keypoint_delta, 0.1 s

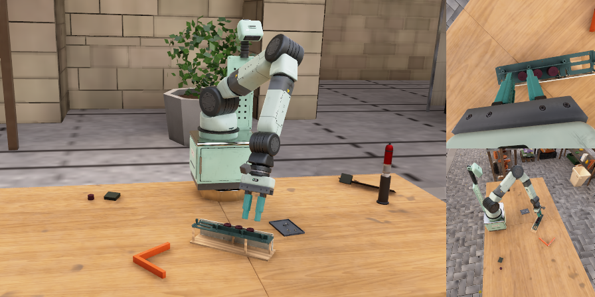R 102 577 1365, -16 92 -37, -91 0 41, 28. Camera 693, 1 26 97, 100 -3 0

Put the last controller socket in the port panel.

R498500499498500503498500504
